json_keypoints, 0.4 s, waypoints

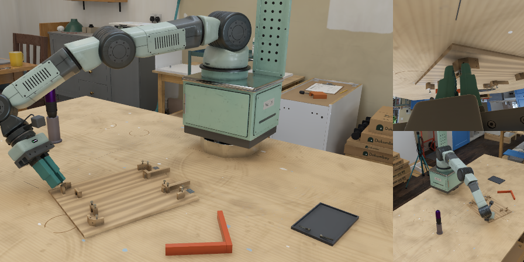R 551 -179 38, -18 65 -74, -95 -30 -4, 10. Camera 1094 614 485, -78 -53 -33, -57 82 2
{"arm": {"points": [572.1, -256.7, 127.0, 565.1, -174.2, 38.9, 536.4, -183.4, 37.7]}}

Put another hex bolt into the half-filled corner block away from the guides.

{"arm": {"points": [560.8, -225.8, 158.8, 555.4, -145.6, 68.4, 526.6, -154.5, 67.3]}}
